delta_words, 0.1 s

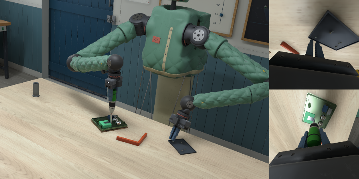R -57 709 1738, 0 100 0, 48 0 88, 36. L 289 867 1619, -33 91 -27, 64 0 -77, 8. Base. Camera 898, 3 35 94, 100 -9 0

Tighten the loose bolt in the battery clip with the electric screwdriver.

R right 1 away 1 cw 19 close 10 L right 0 open 1 B500500500
